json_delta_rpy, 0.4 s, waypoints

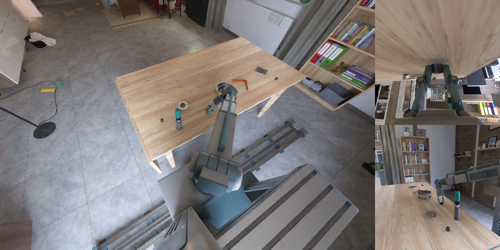R 480 -327 27, 14 68 -72, -98 20 0, 26. Base. Camera 14 136 844, 45 -26 -85, -50 -87 0

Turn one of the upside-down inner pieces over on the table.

{"arm": {"position": {"x": -0.6, "y": -2.6, "z": -6.3}, "rotation": {"roll": 11.5, "pitch": -2.5, "yaw": -0.2}, "grip": 0.43}, "base": {"forward": 0.1, "left": -0.6, "turn_left": 0.0}}
